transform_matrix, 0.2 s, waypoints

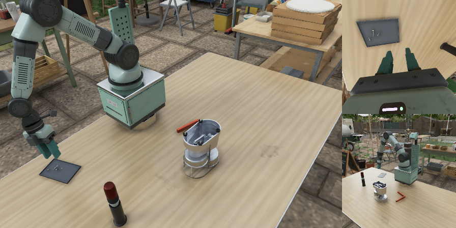R 44 -467 145, 23 3 -97, 86 47 22, 36. Camera 862 -647 848, -54 57 -62, 75 66 -5
matrix: -0.462 0.856 0.233 0.044 0.884 0.467 0.035 -0.467 -0.079 0.222 -0.972 0.145; gripper: 0.036

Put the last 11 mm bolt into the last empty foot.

matrix: -0.529 0.828 0.188 0.003 0.831 0.550 -0.087 -0.485 -0.175 0.110 -0.978 0.114
